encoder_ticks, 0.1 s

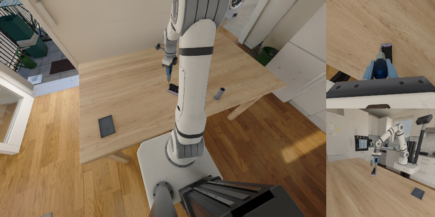R joints 14 23 108 0 50 -55, 537 -124 978, -1 -1 -100, 66 -75 0, 29. Torso joints 488. Base. Camera -13 126 1504, 48 -18 -86, -35 -94 0
2212,2304,3277,2045,2614,1420,29,488,0,0,2048

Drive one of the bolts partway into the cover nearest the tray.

2212,2304,3277,2045,2615,1420,0,488,0,0,2048
